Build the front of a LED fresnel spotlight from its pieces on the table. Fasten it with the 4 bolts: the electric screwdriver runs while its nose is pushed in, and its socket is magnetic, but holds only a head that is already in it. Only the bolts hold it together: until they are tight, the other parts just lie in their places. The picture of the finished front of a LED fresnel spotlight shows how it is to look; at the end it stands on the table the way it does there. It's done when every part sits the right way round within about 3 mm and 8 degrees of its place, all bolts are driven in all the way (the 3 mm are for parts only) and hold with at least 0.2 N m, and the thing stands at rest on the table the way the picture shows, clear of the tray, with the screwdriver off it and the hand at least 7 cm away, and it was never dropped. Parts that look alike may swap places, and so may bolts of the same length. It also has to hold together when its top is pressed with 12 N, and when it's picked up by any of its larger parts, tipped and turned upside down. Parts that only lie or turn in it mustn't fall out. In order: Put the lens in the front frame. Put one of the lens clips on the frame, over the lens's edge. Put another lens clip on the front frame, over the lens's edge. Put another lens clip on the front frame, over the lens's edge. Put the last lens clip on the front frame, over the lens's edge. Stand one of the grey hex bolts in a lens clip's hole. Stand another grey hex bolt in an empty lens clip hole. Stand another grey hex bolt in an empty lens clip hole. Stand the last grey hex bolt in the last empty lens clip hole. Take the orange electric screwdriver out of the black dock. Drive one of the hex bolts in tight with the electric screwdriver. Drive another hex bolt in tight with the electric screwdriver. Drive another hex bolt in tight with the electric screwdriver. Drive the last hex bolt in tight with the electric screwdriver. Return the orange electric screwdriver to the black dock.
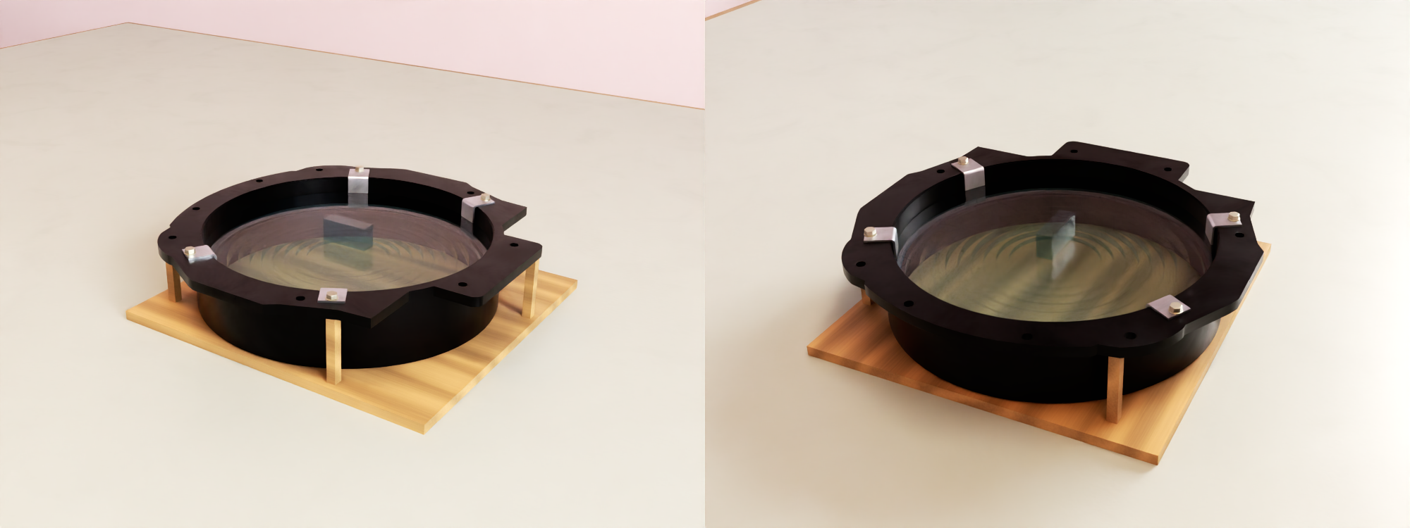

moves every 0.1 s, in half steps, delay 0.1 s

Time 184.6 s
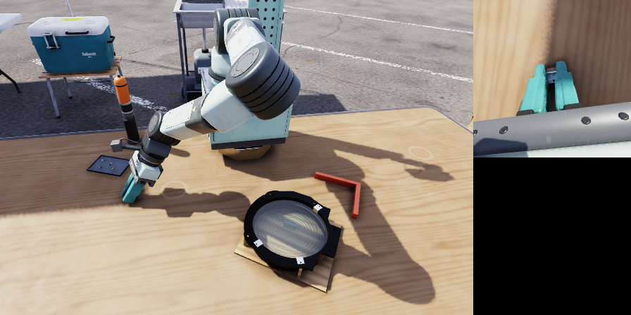C538 R430644389448581474455500589013e516548367

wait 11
R498498499
R498490499
R501478498500504500500
R508462493502514497500
R518452485502526492500
R534448478503546486500
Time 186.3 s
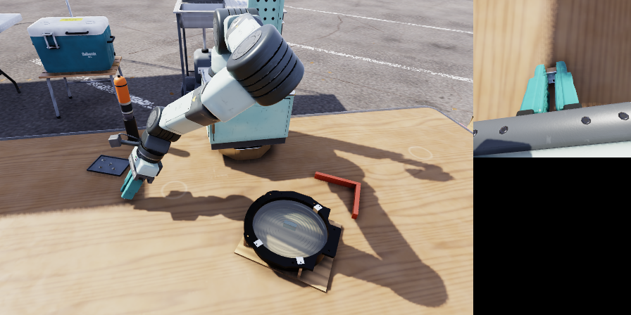C538 R431638388448582478461500592013e516541368

R547452474505564480500
R552458470503574479500
R551464467500576479500
R554470466499576478500
R556476467496576479500
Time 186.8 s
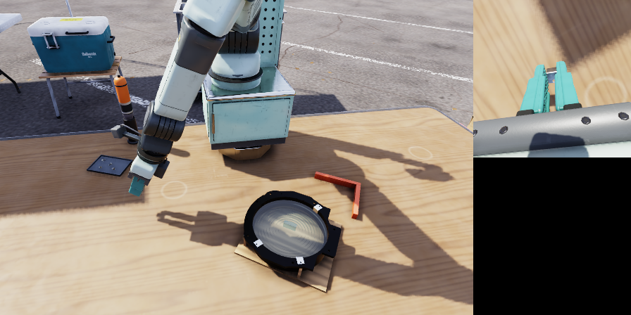C538 R443628380459591507518501598013e506504380

R558480471493578480500e444462533
R559482474489578482500
R561484475488578484500
R558486476486578488500
R559488478485578489500
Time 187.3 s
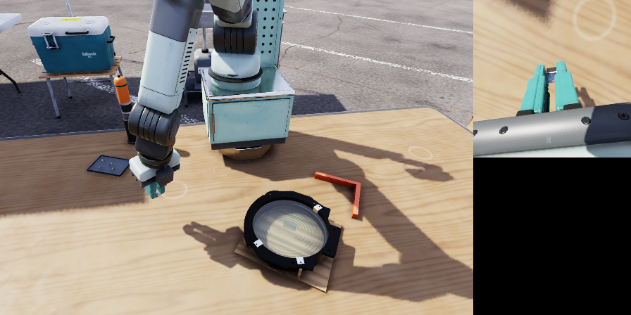C538 R458622374483597520576500565013e494493388

R559490481484580491500
R560492484485578494500
R559492485486578497500
R559490490487578499500
R560490493488576500500
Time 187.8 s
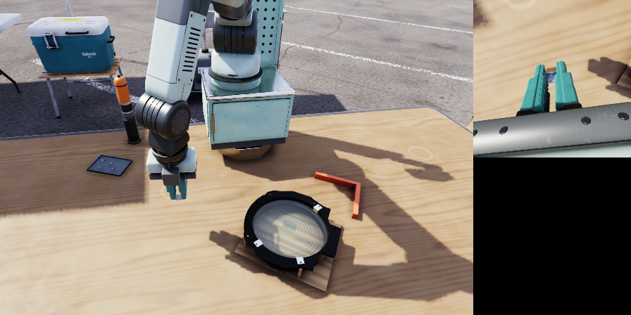C538 R473620369500599512600500499013e495489392

R561492494487578502500
R563496495489578503500
R562496496494580503500
R560498500495580504500
R561498503495580504500
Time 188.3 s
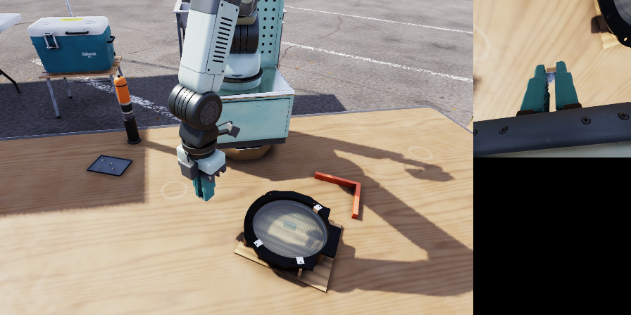C538 R489618368502600503576500435013e506485394

R563498504496580502500
R562500505499580502500
R561502507500582500500
R560502509500580500500
R560504509500580500500
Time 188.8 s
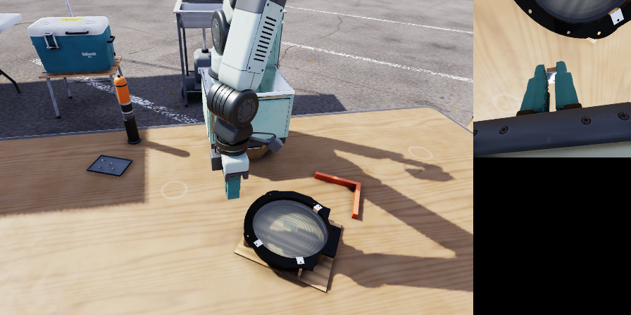C538 R504618369501600500514500401013e523485397

R560506511500580500500
R558508515500580500500e573514521
R556508518500582500500
R555510520500582500500
R554510519500582500500
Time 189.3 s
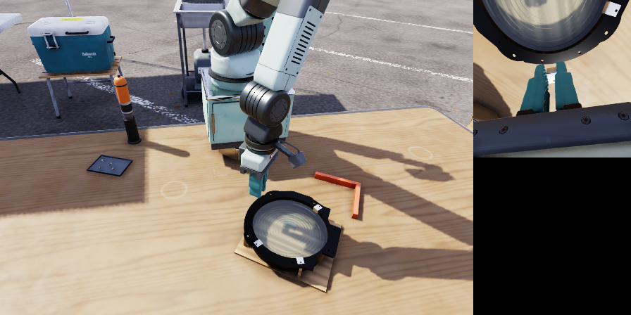C538 R518620373501600500452500412013e541488402

R553514521500580500500
R552518523500578500500
R548522525500574500500
R541526526500568500500
R532528521500554500500
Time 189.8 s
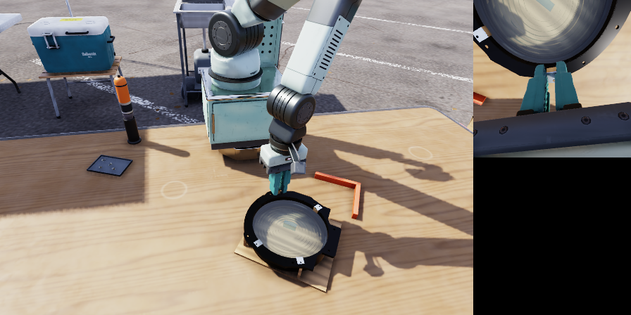C538 R532624379500600500406500465013e554492409

R521528512500534500500
R510524503500516500500
R502514501
R500504500
hold
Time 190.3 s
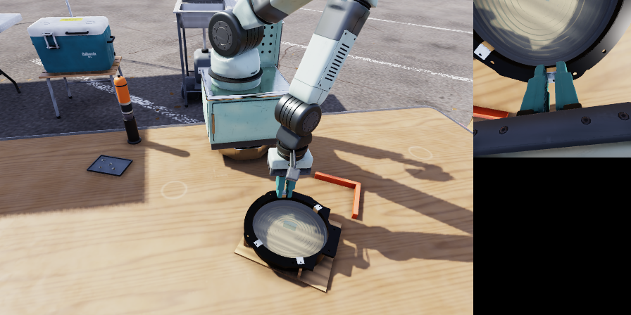C538 R536630381500600500400500492013e559497408

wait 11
R500502500
R500504500
R499508502
R497508501
R497508501
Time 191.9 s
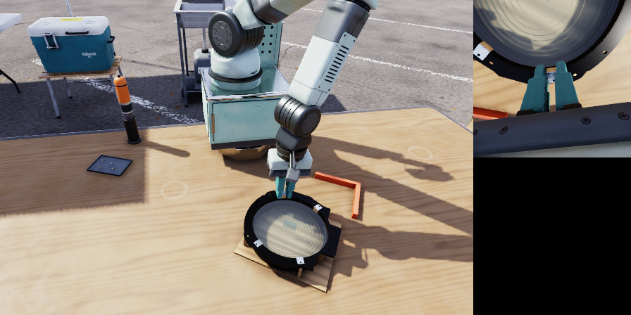C538 R536631382500600500400500492013e559498408

R500506500
R501506503
R501506503
R499504502
R500504500
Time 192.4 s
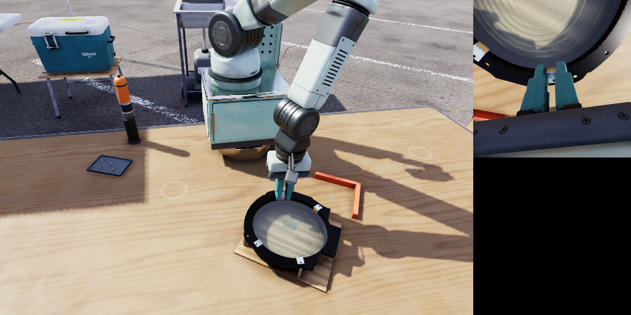C538 R536633382500600500400500492013e559499406

R500504500
hold
R500502500501500498507
hold
hold
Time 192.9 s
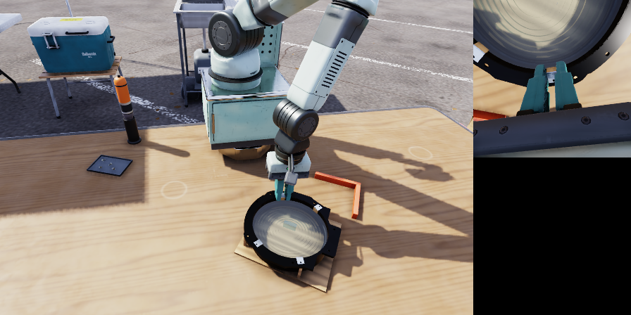C538 R536633382500600500400500492013e559500406

hold
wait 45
R497496501
R497486501
R491472492499498502500
R472460480500494500491
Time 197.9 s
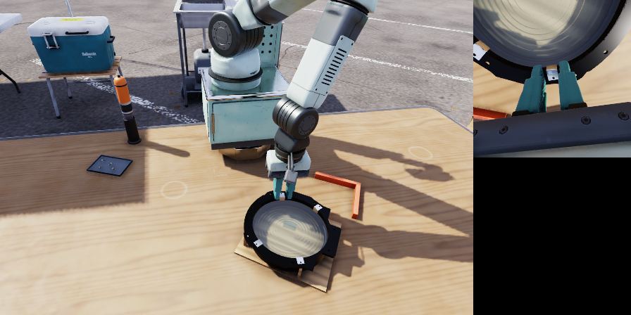C538 R536631382501600500400501492020e559499406

R446460469500488500500e471478495
R423466461500484500500
R406476460500482500500
R396480461500480500500
R393484469500480500500
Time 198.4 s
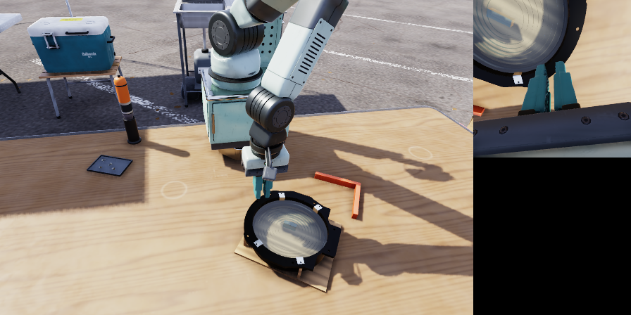C538 R518623373501600500402501480011e550494403

R395484479500480500500
R390488487500480500500
R392490491500480500500e434502467
R390492499499482502500
R393494506499482502500
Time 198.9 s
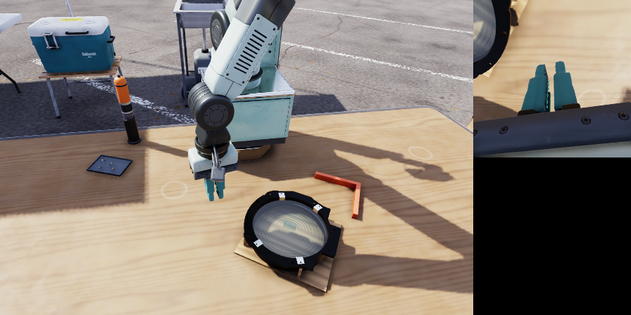C538 R490619369501600500407501462011e532493393

R391494509500482500500
R388496514500480500500
R395498523500482500500
R395500530500482500500
R394498536500482500500
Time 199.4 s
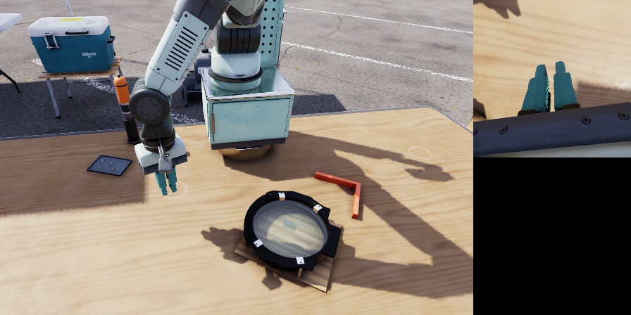C538 R463618372501600500415501448011e511494387

R396498540500482500500e421508496
R402500546499482502500
R406502552499482502500
R411500559500484500500
R416500567502484501500
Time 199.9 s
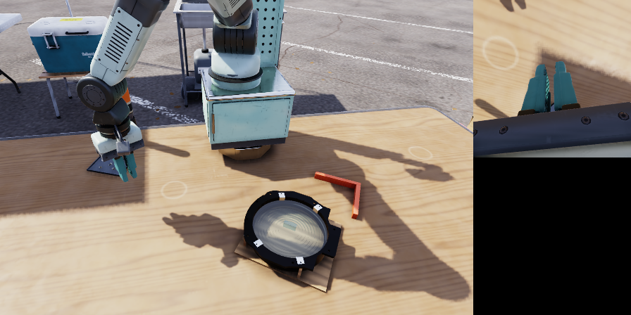C538 R437618384501600499424500435011e489495387

R417500572502482501500
R424502576500482500500
R425504582500484500500
R430506582500484500500
R431510585500484500500e426514536
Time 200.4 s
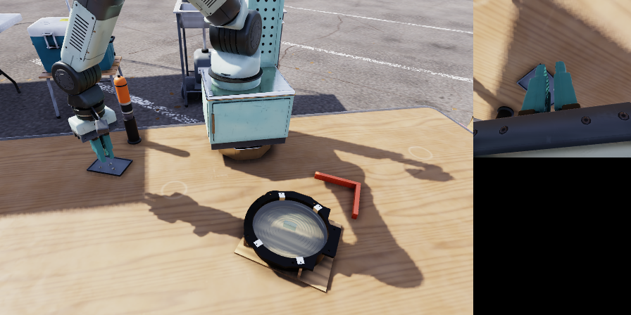C538 R416619403501600500435500424011e469496394

R436514588500484500500
R442516585499486502500
R455516574499488502500
R472516553502490501500
R486518533
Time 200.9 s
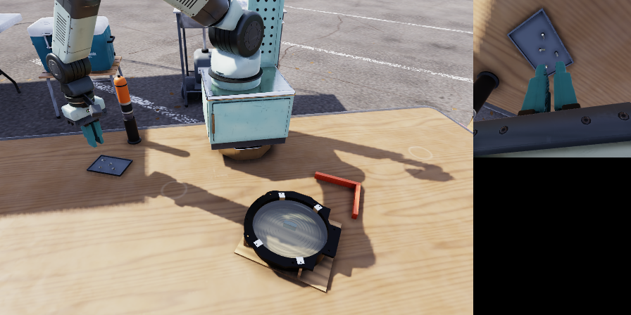C538 R402622422500600499445499417011e451500404

R495512513500498500500
R496506507
hold
hold
hold
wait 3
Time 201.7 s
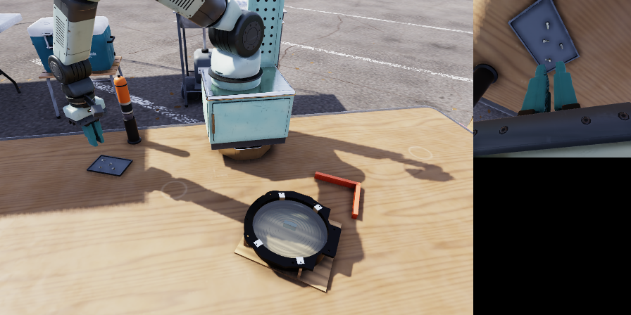C538 R400625427500600500447500415011e447501407

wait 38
R500500500502500501503
R501498498502506504500
R501496498503514506500
R501496498507526511495
R502498497513536514500
R502504492520546518500
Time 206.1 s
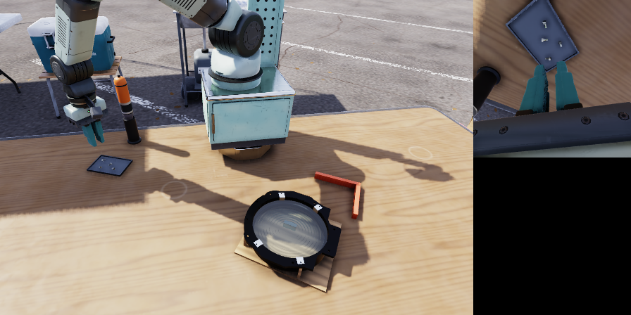C538 R400624427496600503439500421014e449501404

R501508494527552522500
R502512492534550524500
R501516491540538527500
R500520488545512530500
R499522490544486528500
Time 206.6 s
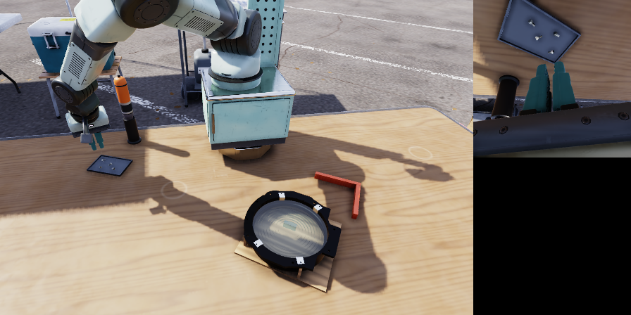C538 R401626425483593532413501452009e468518381

R499524490540462527500
R497526494533448526500
R499528495526442524500
R498528496522442522500
R498526496516450521500
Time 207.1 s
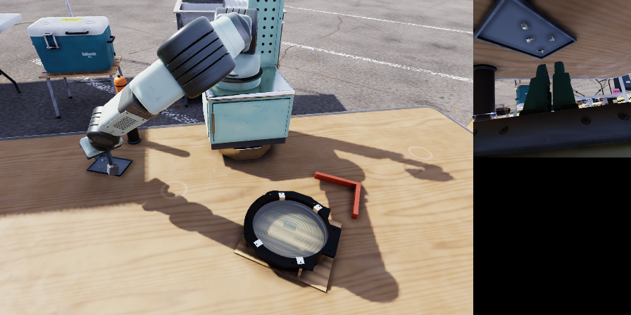C538 R401633423449572547432500426009e488539369

R498526496511458518500
R498522496504474509500
R498520499501488505500
R498512499501496503500
hold
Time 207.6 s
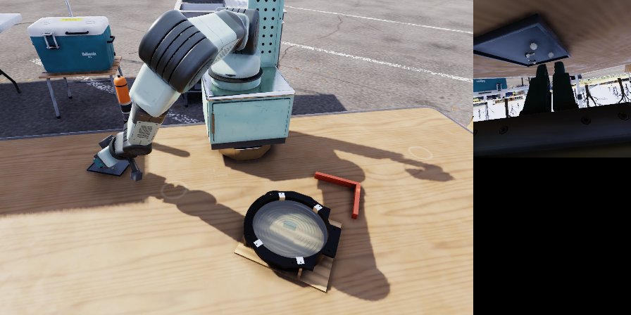C538 R400639422429561534457500410009e481538371

hold
hold
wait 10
R497502501
R495504501
R495506501
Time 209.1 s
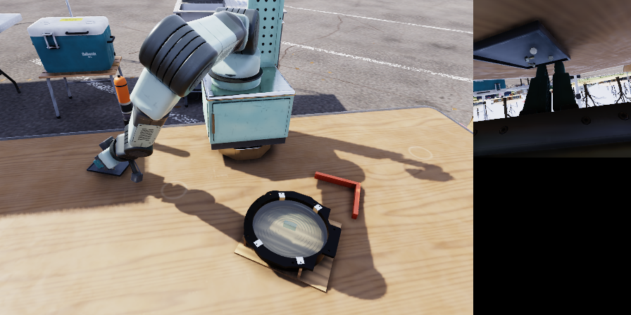C538 R400640422428560534458500409009e481539370

R495506501
R494506503
R494506503
R494506503
R495506501
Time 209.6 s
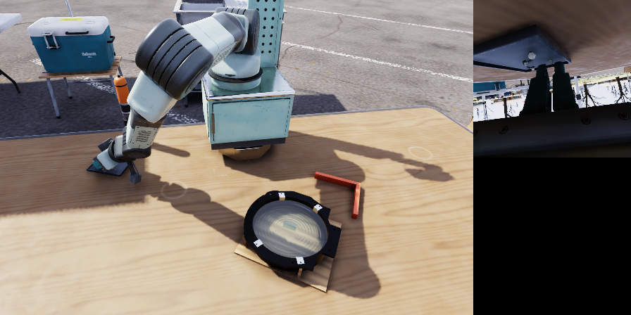C538 R398641423428560534458500409009e479541371

R497506501
R498504499
R498504499
R500504500
R500500500
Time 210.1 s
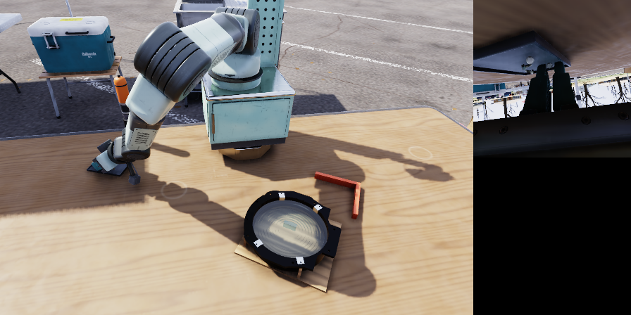C538 R397643423428560534458500409009e478542371

hold
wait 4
R500500500500500500490
R502500501
hold
hold
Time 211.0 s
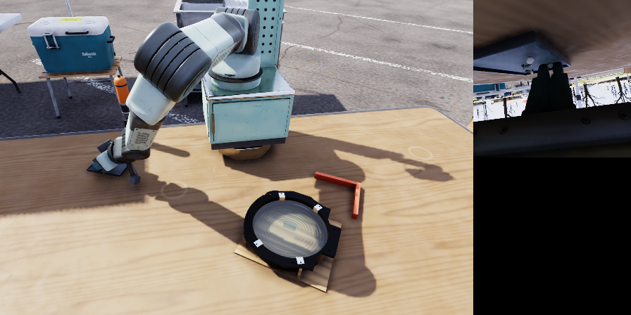C538 R397643423428560534458500409006e478542371

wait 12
R500492500
R501482498499500497500
R506470485495500488500
R515462470489500475500
R530464452481500461500
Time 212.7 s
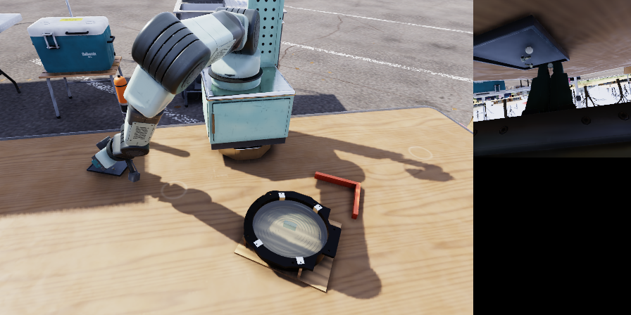C538 R398639422429563533458500409006e477536372

R541468436476500449500
R553472424474500446500
R562476420475500447500
R570478418477500448500
R573480422478500453500
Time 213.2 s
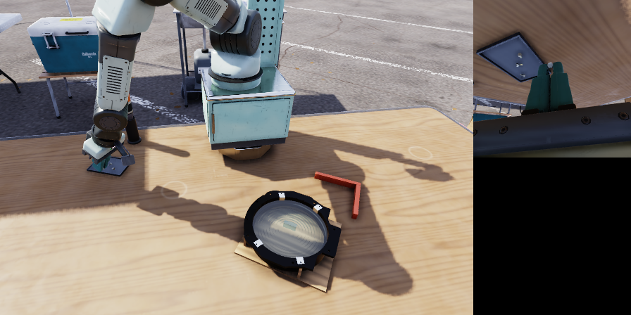C538 R409631405461590518458499409006e468505388

R575484425482494460500
R579486430486484464500
R586488434489470471500
R590490439492456477500
R595490444496440484500
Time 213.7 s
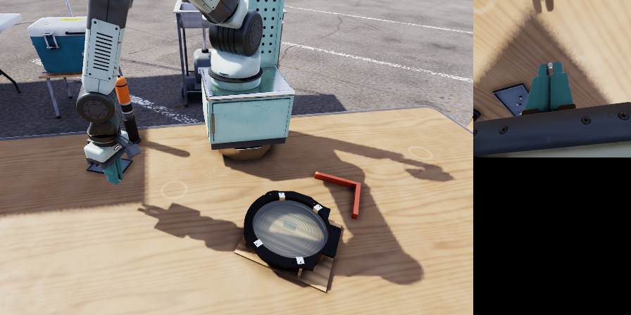C538 R429626387493600503468500405006e467494397

R593492450499430490500
R593492459499424497500
R590494464500420500500
R581494471500420500500
R577496475501420498500
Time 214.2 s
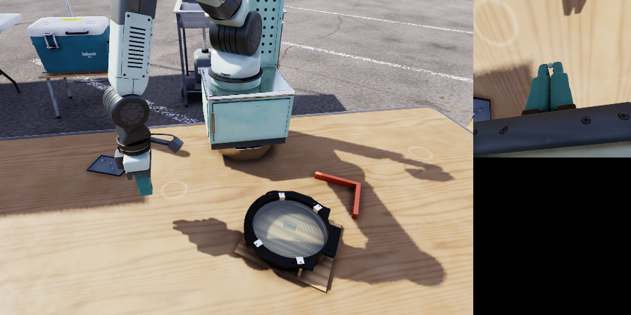C538 R453624375500600499529500404006e475490397

R574496480500420500500
R573496484500420500500
R569496489500420500500
R569496491500418500500
R565496496500420500500
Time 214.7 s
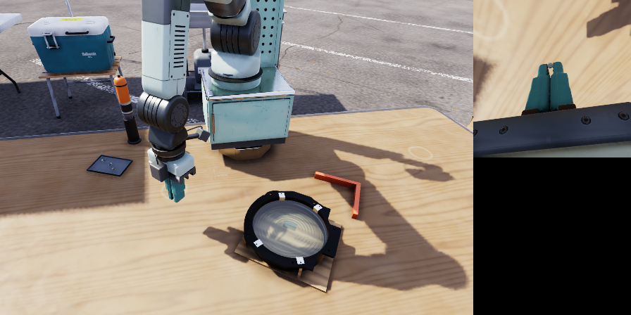C538 R472623370500600500585500447006e484487395

R562496496500422500500
R558498499501420498500
R555498501501420498500
R554498503500420500500
R555500504500420500500
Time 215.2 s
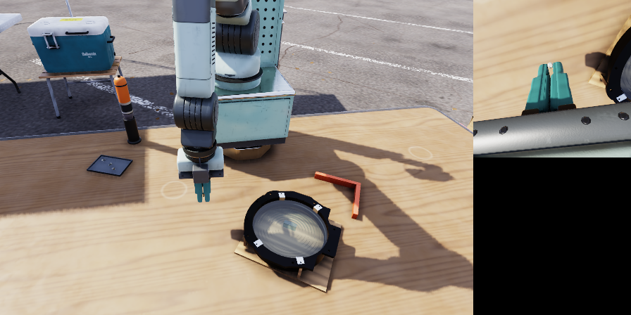C538 R488622370500600500599500516006e490486395

R554500506500420500500
R553500508500420500500
R551500508500420500500
R549500512500420500500
R549500512500418500500
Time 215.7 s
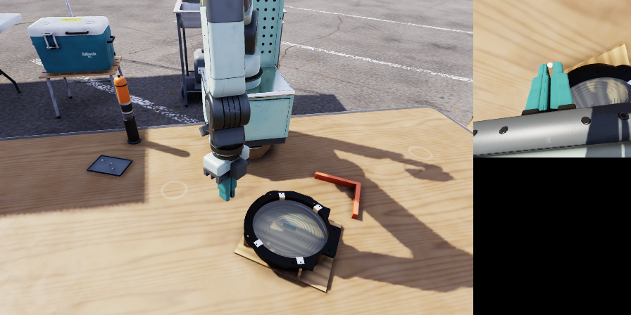C538 R501622371500600500563500577006e497485395

R546500512500420500500
R546502512500420500500
R542502515500422500500
R543502518501420498500
R540502518500420500500
